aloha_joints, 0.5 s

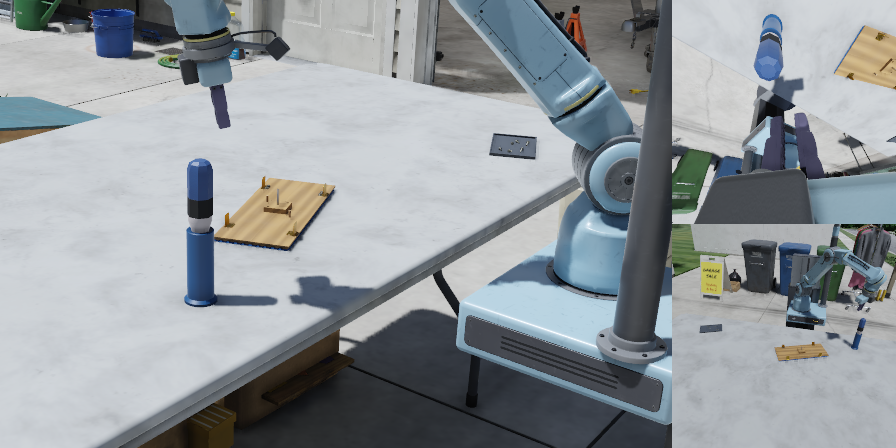R joints -36 37 9 69 -39 103 -37, 488 365 270, -12 -14 -98, 77 -64 0, 11. Torso joints 459. Base. Camera -467 1405 680, 55 -75 -37, -80 -60 4
[-0.627, 0.653, 0.163, 1.198, -0.677, 1.793, -0.643, 0.16, 0.459, 0.000, 0.000, 0.000]

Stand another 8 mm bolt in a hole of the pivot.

[-0.479, 0.543, 0.084, 1.462, -0.519, 1.654, -0.413, 0.16, 0.459, 0.000, 0.000, 0.000]
